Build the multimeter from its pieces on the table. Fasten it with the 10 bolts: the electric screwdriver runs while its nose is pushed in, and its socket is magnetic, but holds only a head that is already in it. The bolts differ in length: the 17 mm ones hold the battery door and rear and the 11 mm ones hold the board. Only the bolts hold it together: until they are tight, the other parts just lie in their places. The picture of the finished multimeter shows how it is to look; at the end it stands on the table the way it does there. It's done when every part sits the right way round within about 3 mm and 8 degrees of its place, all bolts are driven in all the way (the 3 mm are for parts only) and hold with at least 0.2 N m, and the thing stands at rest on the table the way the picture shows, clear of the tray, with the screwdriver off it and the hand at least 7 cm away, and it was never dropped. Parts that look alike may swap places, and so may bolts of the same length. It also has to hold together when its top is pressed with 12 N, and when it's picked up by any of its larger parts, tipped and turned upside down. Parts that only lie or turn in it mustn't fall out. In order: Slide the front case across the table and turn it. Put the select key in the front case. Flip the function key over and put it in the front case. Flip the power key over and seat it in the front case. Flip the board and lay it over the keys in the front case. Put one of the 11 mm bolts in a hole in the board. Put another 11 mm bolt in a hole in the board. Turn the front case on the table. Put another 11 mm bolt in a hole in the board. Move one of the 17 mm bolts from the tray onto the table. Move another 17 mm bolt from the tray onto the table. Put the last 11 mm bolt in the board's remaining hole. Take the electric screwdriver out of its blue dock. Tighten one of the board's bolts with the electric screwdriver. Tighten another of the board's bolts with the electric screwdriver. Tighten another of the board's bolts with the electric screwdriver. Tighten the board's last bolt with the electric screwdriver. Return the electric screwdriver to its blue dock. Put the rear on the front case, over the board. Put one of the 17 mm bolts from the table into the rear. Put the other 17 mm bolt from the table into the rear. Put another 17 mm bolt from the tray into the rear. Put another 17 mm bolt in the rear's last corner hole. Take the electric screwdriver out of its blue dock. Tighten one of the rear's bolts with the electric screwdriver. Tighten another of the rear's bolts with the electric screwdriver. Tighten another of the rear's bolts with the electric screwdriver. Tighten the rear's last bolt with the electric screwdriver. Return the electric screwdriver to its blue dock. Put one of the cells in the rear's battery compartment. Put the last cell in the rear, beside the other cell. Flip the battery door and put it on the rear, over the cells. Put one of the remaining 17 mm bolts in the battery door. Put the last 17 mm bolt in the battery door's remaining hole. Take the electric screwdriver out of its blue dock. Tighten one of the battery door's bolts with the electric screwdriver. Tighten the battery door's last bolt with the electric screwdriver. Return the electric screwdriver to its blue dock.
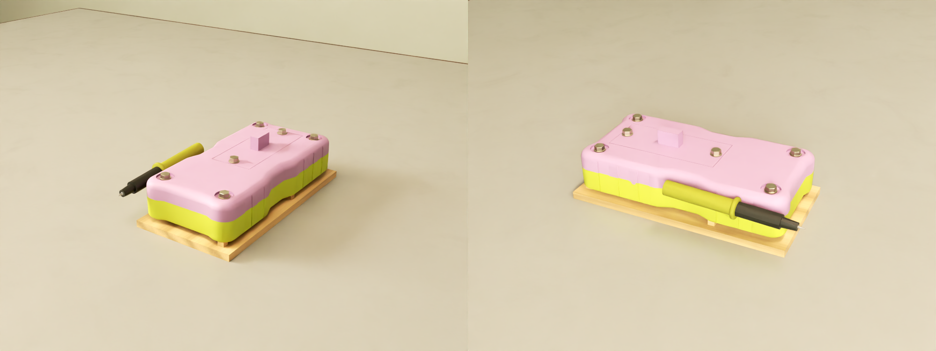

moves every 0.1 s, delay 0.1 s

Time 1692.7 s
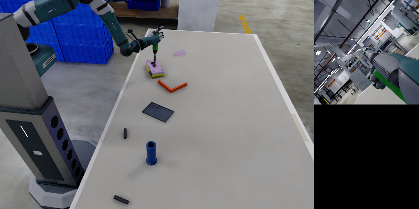C541 R505628563547492588587487452000t567594579i522543577m505541574e419561514

R522510522491500500500
R517507515493500500500
R509504507495500501500
hold
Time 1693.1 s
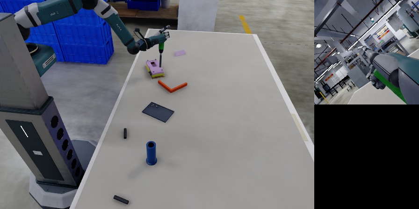C541 R515634573546502589587481455000t567594579i522543577m505541574e420568517

hold
hold
R500499500
hold
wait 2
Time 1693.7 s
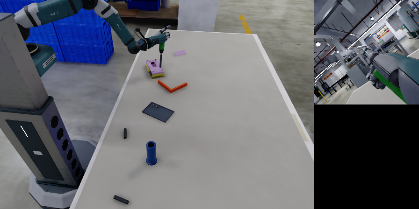C541 R515634573546503589587481455000t567594579i522543577m505541574e420568517

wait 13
R500501500500500499500
R500504500500500497500
R500505500501500497500
R500504500501500497500
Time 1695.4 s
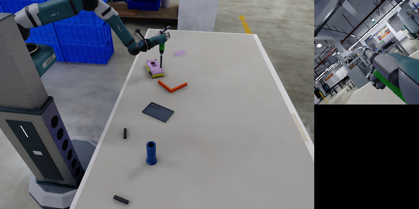C541 R515635573546502589587479455000t567594579i522543577m505541574e421570517

R500503500
R500502500
R500502500
R500502500m500501493
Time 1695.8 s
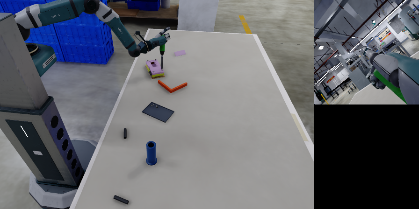C541 R515636573546500589586478455000t567594579i522543577m505541574e421573517

R500501499
hold
R499500498
R500500498
